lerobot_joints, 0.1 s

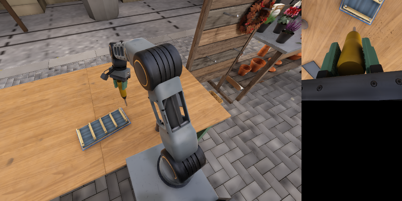R joints -8 28 88 12 74 48, 516 106 280, -20 18 -96, 69 72 -1, 36. Torso joints 514. Base. Camera 9 138 773, 56 -23 -80, -38 -92 0
{"j1.pos": -8.4, "j2.pos": 28.1, "j3.pos": 87.9, "j4.pos": 12.2, "j5.pos": 74.1, "j6.pos": 47.9, "grip.pos": 38, "t1.pos": 513.5, "forward.pos": 0.0, "left.pos": 0.0, "turn_left.pos": 0.0}

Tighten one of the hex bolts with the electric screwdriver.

{"j1.pos": -12.3, "j2.pos": 34.6, "j3.pos": 79.1, "j4.pos": 13.2, "j5.pos": 75.3, "j6.pos": 51.7, "grip.pos": 28, "t1.pos": 513.7, "forward.pos": 0.0, "left.pos": 0.0, "turn_left.pos": 0.0}
